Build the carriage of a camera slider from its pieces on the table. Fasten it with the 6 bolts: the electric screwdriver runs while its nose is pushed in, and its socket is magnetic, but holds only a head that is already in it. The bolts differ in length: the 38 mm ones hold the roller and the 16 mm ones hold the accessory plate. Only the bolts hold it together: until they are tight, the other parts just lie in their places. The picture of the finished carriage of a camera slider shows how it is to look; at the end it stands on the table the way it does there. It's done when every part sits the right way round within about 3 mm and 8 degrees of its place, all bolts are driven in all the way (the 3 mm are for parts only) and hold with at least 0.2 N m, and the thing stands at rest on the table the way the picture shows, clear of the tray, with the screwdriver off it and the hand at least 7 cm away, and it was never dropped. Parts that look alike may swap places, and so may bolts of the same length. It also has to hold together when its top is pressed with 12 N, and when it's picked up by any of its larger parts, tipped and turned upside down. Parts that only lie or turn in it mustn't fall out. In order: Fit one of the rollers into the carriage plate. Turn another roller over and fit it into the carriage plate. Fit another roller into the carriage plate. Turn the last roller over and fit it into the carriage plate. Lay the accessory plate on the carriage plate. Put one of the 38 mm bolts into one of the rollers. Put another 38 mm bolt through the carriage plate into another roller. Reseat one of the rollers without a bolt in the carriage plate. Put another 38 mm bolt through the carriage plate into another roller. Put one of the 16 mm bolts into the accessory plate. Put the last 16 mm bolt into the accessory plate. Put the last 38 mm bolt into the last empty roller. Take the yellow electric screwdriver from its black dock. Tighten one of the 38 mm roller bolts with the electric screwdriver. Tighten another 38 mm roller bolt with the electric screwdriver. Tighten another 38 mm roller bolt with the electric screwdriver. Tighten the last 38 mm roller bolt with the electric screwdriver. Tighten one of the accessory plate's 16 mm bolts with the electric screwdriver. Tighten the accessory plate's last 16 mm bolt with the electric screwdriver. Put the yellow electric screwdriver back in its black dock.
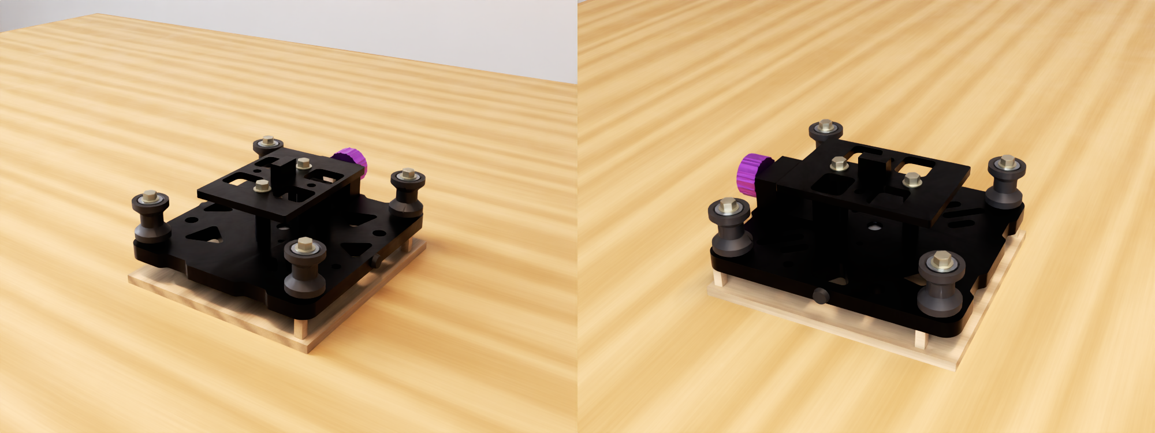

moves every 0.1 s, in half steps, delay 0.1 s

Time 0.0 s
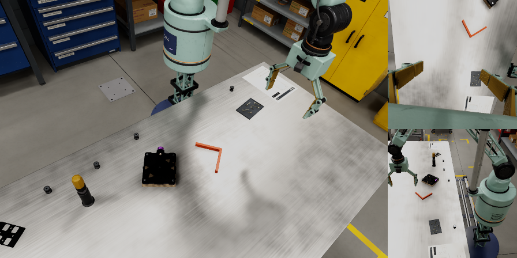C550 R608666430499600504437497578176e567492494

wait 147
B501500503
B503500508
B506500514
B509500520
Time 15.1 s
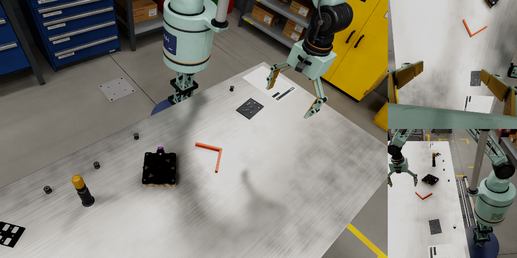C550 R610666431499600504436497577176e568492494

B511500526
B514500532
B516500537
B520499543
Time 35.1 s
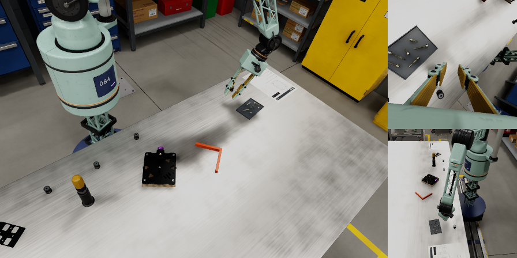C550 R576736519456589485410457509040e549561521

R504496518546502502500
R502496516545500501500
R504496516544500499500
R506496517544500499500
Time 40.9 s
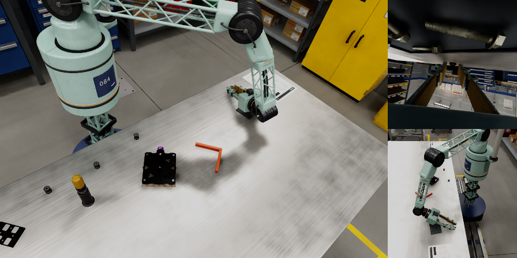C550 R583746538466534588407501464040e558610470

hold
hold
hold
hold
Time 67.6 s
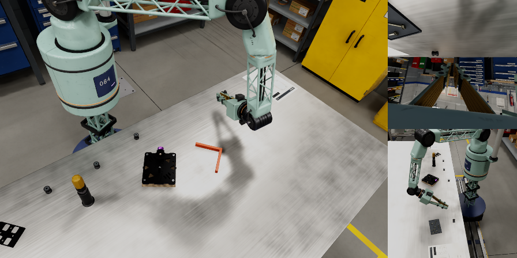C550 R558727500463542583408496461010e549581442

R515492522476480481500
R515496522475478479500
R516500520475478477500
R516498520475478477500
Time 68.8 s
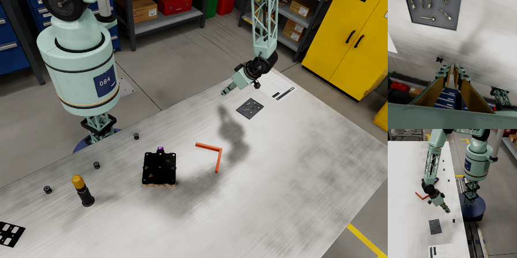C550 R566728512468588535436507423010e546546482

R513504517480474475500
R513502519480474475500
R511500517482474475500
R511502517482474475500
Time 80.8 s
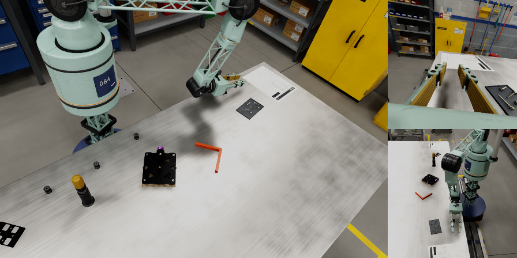C550 R593740550582525552554498416041e558607508

R490474491495500510500
R479478482489500521500
R470486477486498531500
R470494475485498533500
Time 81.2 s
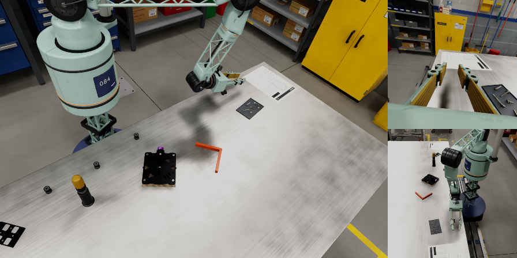C550 R590735548579534550554499416041e558597507

R472498476481496537500
R470498477479496535500
R470498477477496536500
R470500477477496536500
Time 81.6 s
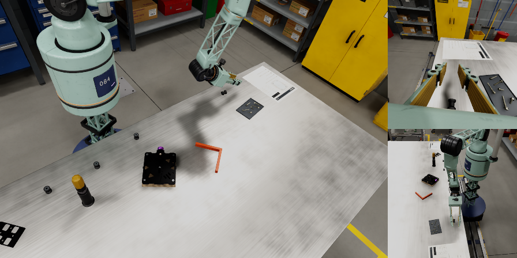C550 R584735543568557546555501417041e555575504

R470500477477498536500
R470500475475498537500
R470500475473498536500
R469500473472498534500
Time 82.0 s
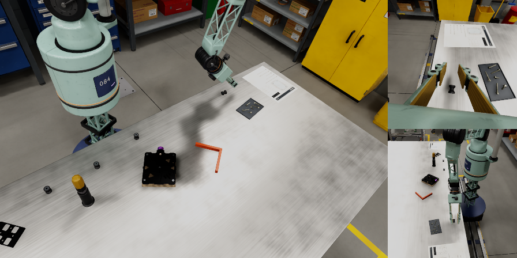C550 R578734537553576538556502417041e550556505

R467502474472498534500
R466504470471500532500
R465508468471502532500
R466518470474502529500
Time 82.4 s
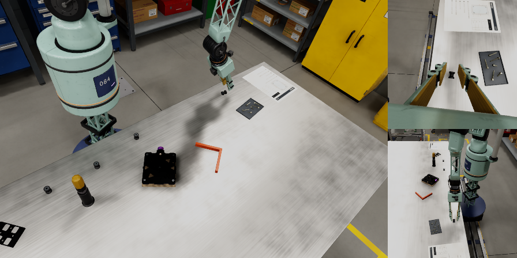C550 R571735531535591524557499418041e543542509

R478524480482500520500
R490528491
R499522498
hold
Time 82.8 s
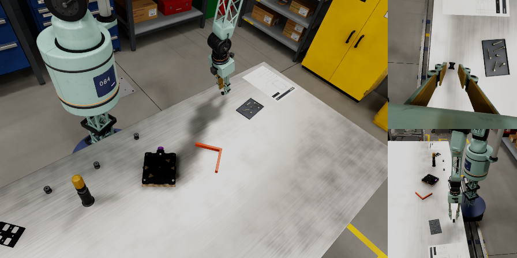C550 R567739528525596515557498418041e542540512

hold
hold
hold
hold
hold
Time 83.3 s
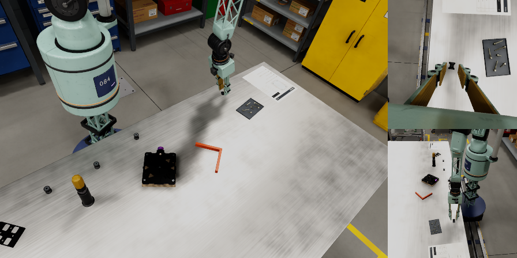C550 R567740528525596514557497418041e542541513

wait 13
R500502500
R501504502498502501500
R501506504
R502506506
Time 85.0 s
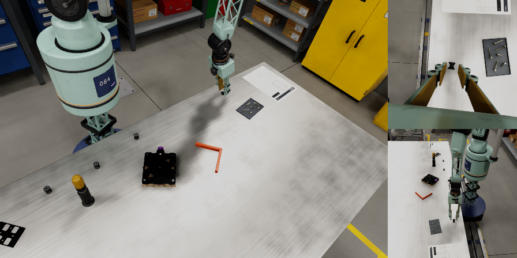C550 R567740528525596513556497418041e543542514

R501508504
R501506504
R501506504
R503508501
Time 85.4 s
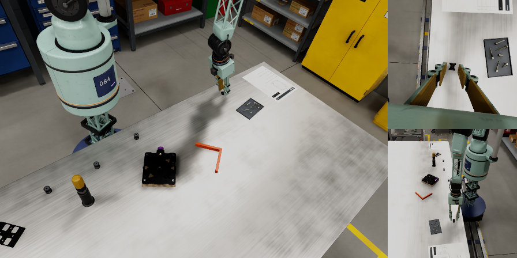C550 R567742529525596513556497417041e543543515

R502512499
R500512500
R500510500
R500510500
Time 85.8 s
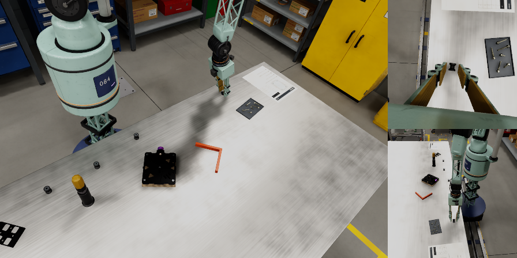C550 R568744529525596513556497417041e544545515

R502512499
R500512500
R500512500
R500500500
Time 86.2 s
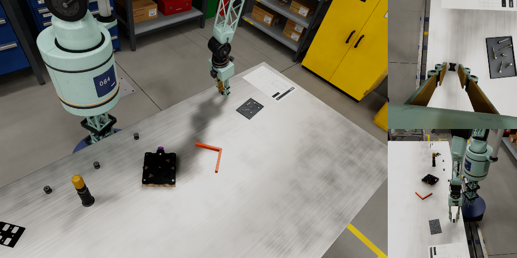C550 R568746529525596513556497418041e545547515

hold
hold
hold
hold
hold
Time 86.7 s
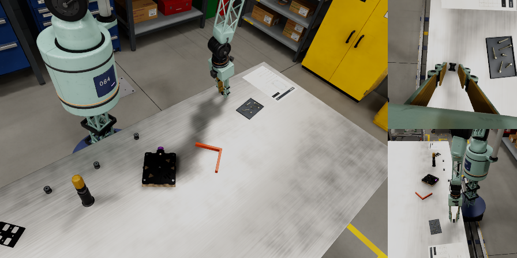C550 R568746529525596513556497417041e545547515

hold
R500502500
R500502500500500500470
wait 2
R500502500
R500500500
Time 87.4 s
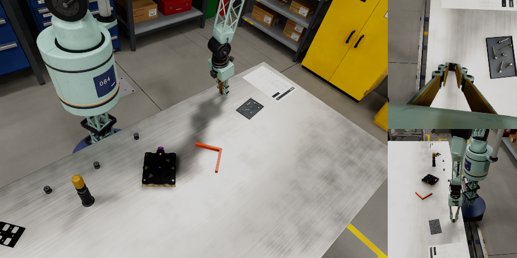C550 R568746529525596513556497417024e545547515

R500488500
R500474500
R503458501
R503454501
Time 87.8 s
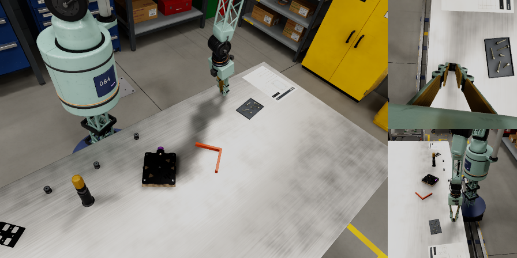C550 R568742529525596513556496417023e544545515

R502470499
hold
hold
hold
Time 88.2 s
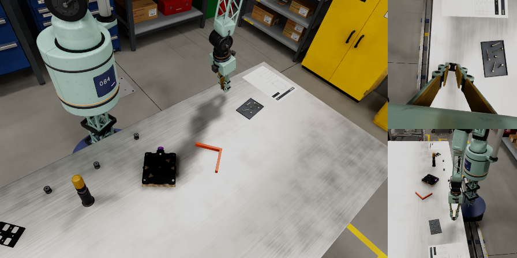C550 R568737529525596513556497417023e541538515

hold
hold
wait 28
R500498500
R498486501
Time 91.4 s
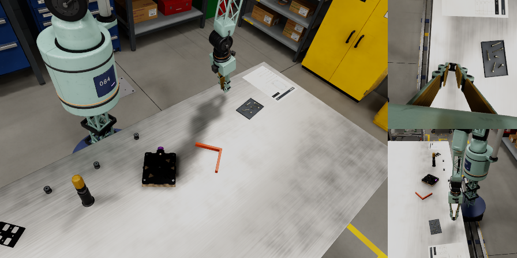C550 R568737529525596513556497417023e541539515

R493474492498500501500
R476472464492500503500
R458478432485498506500
R447488413479496508500
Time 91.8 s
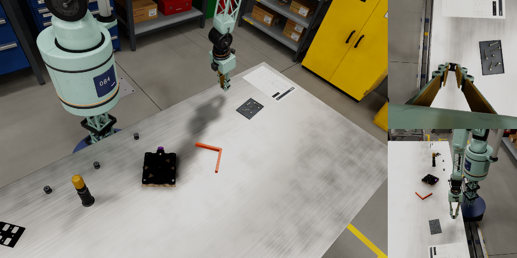C550 R566733526524596511556495418023e539534513

R442494406476496509500
R448498410474494510500
R453498419474492510500
R455498425474492510500
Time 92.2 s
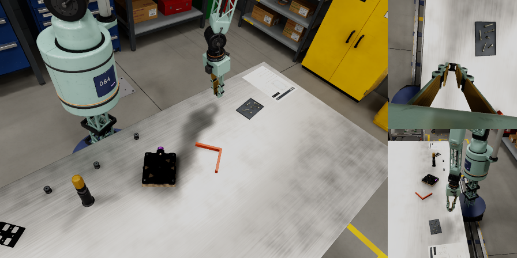C550 R555731508520598500560488421023e538530506

R457500429474492510500
R455500429472490510500
R455500429472490510500
R456500427470488511500
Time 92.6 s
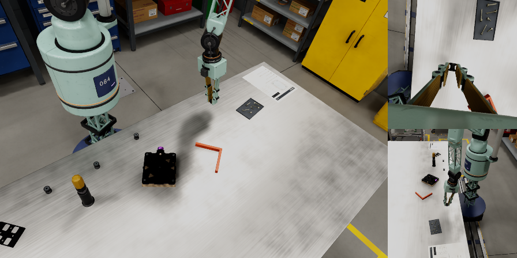C550 R546730493515598487567480428023e537529503

R457500424468488512500
R455500423464486513500
R455500425461484516500
R457500429459484517500
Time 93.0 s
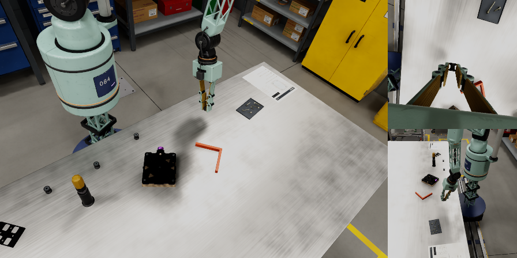C550 R538730479510595471575473439023e539531502

R456500433459484517500
R460498438461484516500
R463494441459484517500
R464494443460484519500
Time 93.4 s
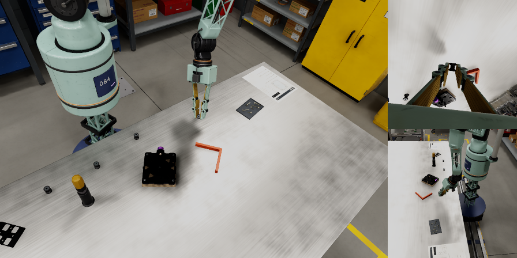C550 R530729465505587450585470456023e542539507

R462498444462484518500
R464500443463486520500
R465498440463486520500
R463496439463486520500
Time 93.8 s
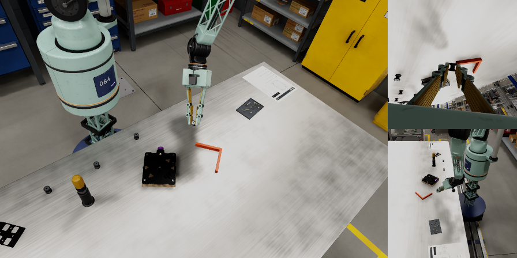C550 R523729453501573432592473473023e546550513

R461496435463486520500
R461496433463488520500
R459498430463490522500
R455498423464492524500
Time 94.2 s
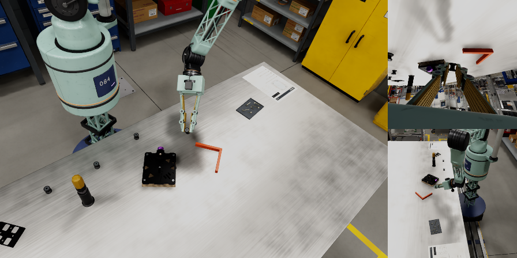C550 R515728440499556417598482487023e552567514

R453498417464494524500
R453504417467496521500
R459516428475500518500
R473528455483500511500
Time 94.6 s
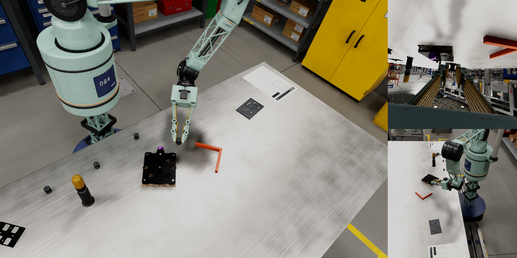C550 R506728424494537407600497493023e557587506

R487534481
R497524499
hold
R500502500
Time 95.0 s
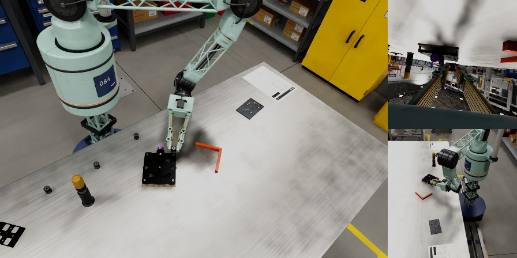C550 R502733418493528404600501493023e559601501

hold
hold
hold
hold
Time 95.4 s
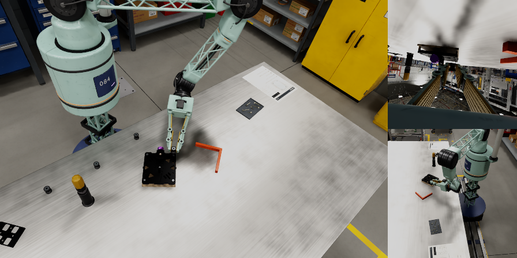C550 R502733418493529405600501493023e559601501

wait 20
R500502500
R499506498
R500510496
R500512494
R499510496
